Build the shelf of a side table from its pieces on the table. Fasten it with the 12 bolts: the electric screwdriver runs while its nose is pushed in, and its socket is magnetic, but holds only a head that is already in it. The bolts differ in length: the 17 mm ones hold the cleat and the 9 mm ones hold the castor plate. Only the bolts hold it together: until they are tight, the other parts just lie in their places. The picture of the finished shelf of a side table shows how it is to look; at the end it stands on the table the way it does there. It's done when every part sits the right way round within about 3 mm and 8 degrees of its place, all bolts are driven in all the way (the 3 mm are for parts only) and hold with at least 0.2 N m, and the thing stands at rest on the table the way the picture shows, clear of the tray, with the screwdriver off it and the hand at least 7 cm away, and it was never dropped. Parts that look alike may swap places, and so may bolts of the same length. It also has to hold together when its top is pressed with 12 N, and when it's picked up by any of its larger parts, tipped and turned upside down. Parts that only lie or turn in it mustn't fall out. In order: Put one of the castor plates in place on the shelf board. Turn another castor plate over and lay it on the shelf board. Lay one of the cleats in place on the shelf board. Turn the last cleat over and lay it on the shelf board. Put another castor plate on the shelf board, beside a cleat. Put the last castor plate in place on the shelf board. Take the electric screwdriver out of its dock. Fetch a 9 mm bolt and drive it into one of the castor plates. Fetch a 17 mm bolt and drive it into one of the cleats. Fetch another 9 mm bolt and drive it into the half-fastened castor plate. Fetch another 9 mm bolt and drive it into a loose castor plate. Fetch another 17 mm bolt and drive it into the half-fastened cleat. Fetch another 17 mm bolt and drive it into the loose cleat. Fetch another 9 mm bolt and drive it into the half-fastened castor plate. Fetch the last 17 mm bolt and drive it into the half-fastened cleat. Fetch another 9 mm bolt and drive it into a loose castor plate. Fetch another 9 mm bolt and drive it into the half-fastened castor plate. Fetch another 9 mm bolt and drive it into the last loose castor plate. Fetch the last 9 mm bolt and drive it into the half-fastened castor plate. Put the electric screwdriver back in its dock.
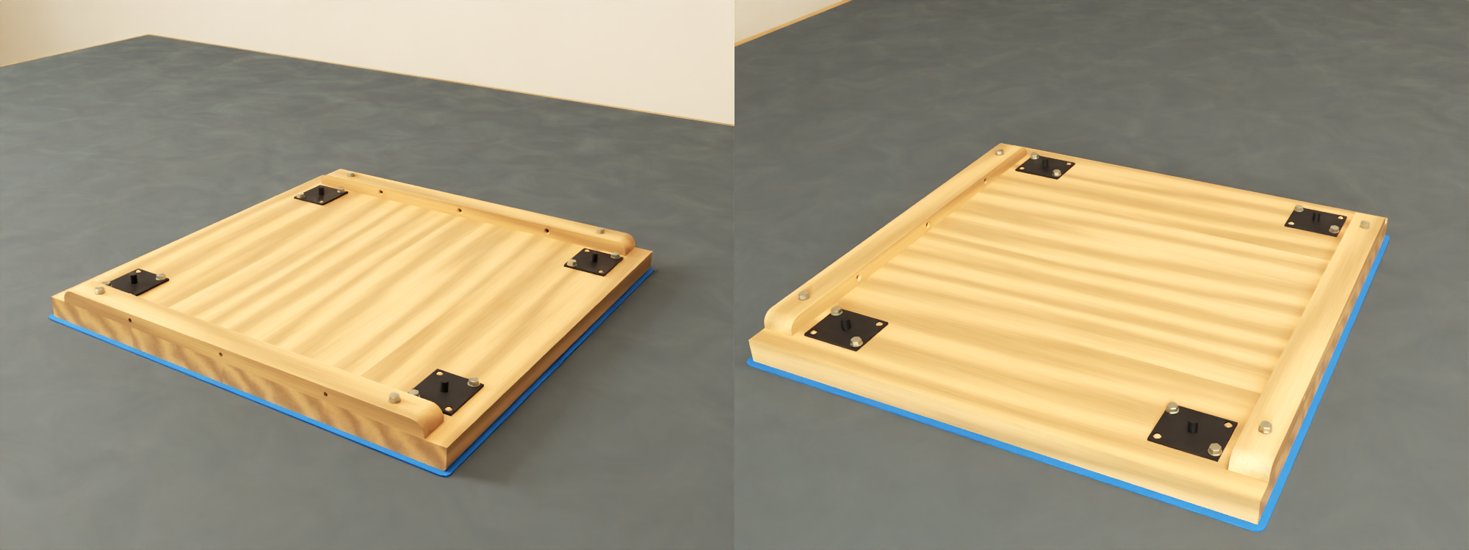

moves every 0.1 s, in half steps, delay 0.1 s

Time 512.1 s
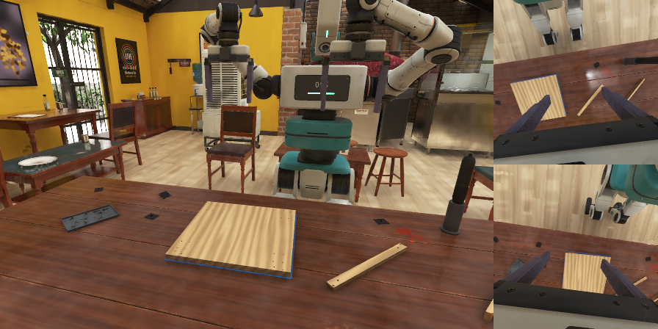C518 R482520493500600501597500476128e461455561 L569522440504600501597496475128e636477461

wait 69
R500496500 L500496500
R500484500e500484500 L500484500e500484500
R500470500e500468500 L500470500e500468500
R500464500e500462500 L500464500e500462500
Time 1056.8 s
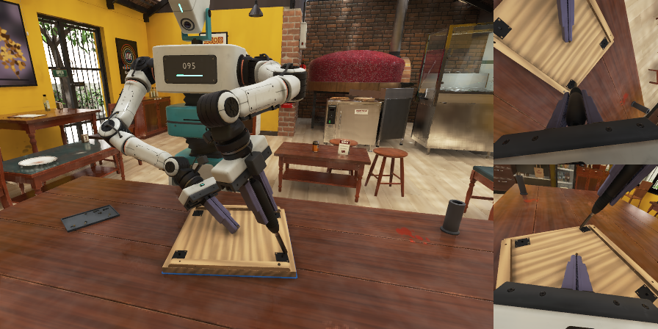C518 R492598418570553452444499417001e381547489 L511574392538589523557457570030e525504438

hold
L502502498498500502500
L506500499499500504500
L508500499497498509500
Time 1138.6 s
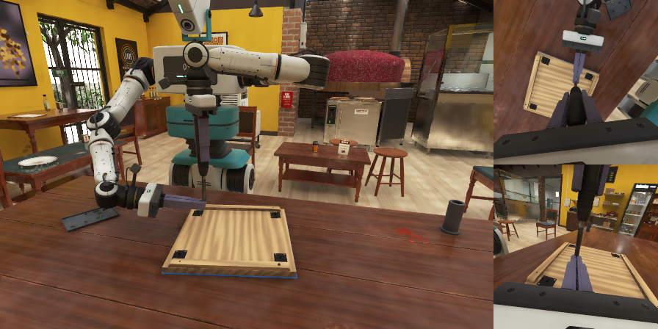C518 R467586435597518514515500401001e374541485 L465555436497600503456496590030e539496442

hold
L502498502
L502498502500486500500
L500500502500454498500
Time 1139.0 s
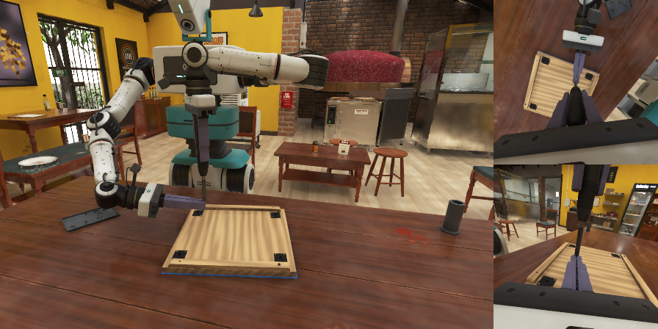C518 R467586435597518514515500401001e374541485 L464555436498600503455496589030e539496442

L498500500502432498500
L498500500502424498500
L500500500500424500500
L500500502500424500500
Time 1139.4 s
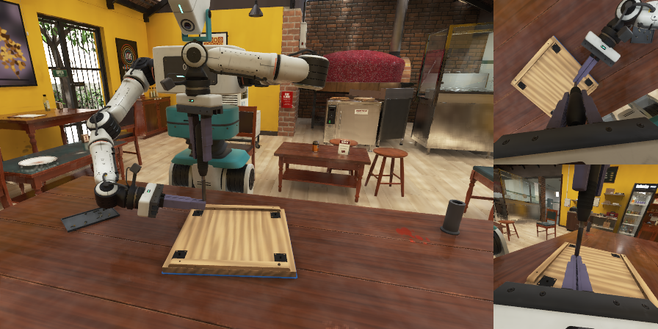C518 R467586435597518514515499401001e374541484 L463555435497600502417497556030e539496442

L498500502500424500500e504494501
L498500500500424500500
L500500500502446500500
L502500500502490500500
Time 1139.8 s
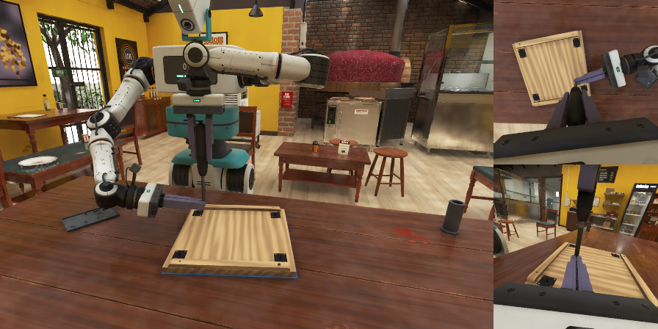C518 R467586435597518514515499401001e374541484 L463555434496600500400496503030e540495442

L500500502500524500500
L500500502500536500500
L500500502500536500500
L500498500502536500500
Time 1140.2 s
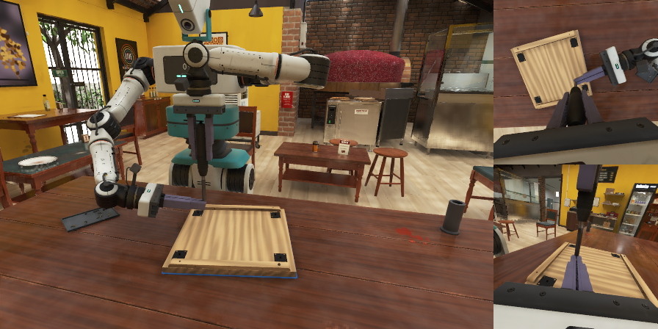C518 R467586435597518514515499401001e374541484 L463555434496600500402496519030e540495442

L500498500502536500500
L500500500500536500500
L500500502500528500500
L500500502500508500500
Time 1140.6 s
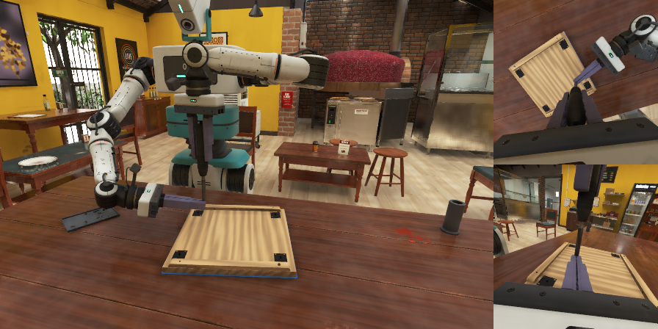C518 R467586435597518514515499401001e374541484 L463555435497600501410497544030e539496442

L500500502502492500500
L498500500502488500500
L498500500500490500500
hold
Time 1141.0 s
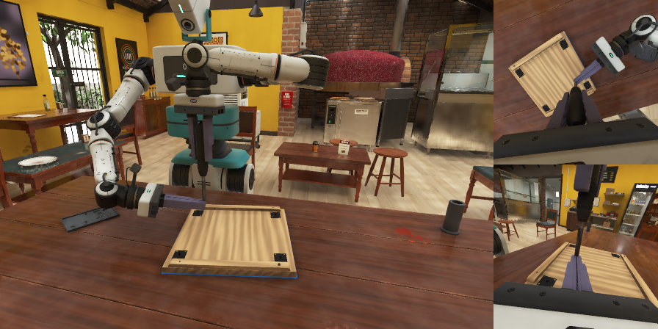C518 R467586435597518514515499401001e374541484 L463555435497600501409497541030e539496442

hold
hold
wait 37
R500500500500500500515
R500500500500500500508
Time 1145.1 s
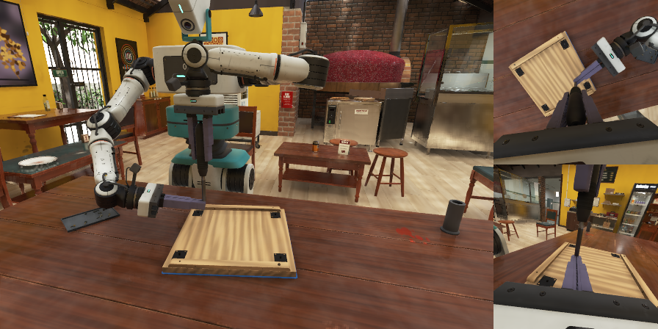C518 R467586435597518514515499401001e374541484 L463555435497600501408497540030e539496442

hold
hold
R498500500 L502496500
R492498501 L508494499
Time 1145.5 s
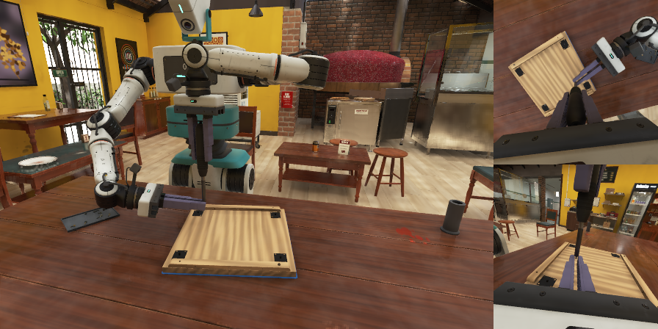C518 R467586435597518514515499401007e374541484 L463555435497600501408497540030e539496442

R480500502498500502500 L517492491502504500500
R464504500493500507500 L527492481500510500500
R443508502486498515500 L539494469500514500500
R426508505476494525500 L555500456500520500500
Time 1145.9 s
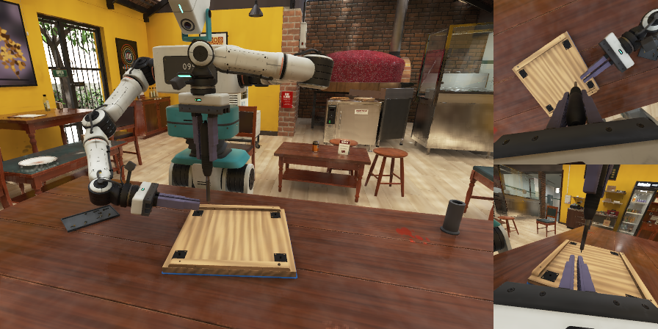C518 R461586435596523514515496401007e370540485 L468554432496600502411496544030e542496443

R414508509468490534500e414442507 L565504446500524500500
R405510513463486541500 L571508441498526500500
R399512514459482546500 L570510439498528498500
R395512513460478548500 L569510441500530498500e530496519
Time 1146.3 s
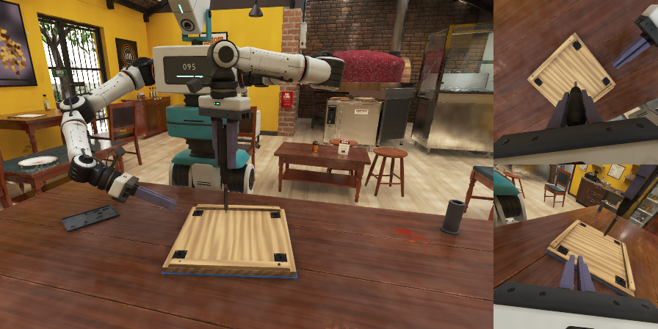C518 R442589438585552511527476407007e352528488 L483556420497600502420496560030e551497448

R395512513462476548500 L569512441500530500500
R392512511466472549500 L568512437498528500500
R392510511468470550500 L568512437498528498500
R394504509472468550500e479426506 L568512437500530498500
